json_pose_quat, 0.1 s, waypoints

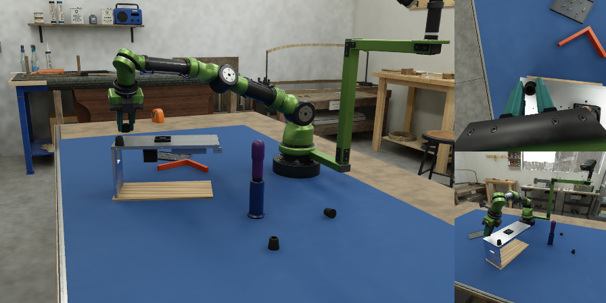R 588 -48 201, 0 -42 -91, -100 2 -1, 24. Camera 768 1223 473, -36 -89 -27, -93 38 1
{"arm": {"position": [0.588, -0.048, 0.201], "rotation": [0.150, 0.684, -0.698, 0.152], "gripper": 0.024}}

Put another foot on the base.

{"arm": {"position": [0.591, -0.053, 0.194], "rotation": [0.151, 0.684, -0.697, 0.155], "gripper": 0.017}}
